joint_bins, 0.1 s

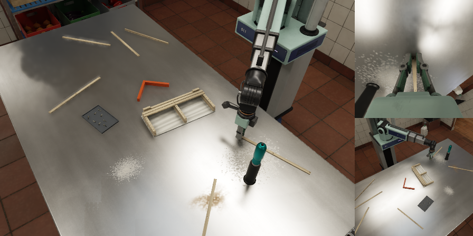R joints -35 81 66 84 0 -81 -72, 542 352 15, 1 0 -100, -95 -31 -1, 11. Torso joints 605. Base. Camera 1203 821 987, -38 -54 -75, -82 58 0

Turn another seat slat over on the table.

128 128 128 128 128 128 128 22 128 128 128 128
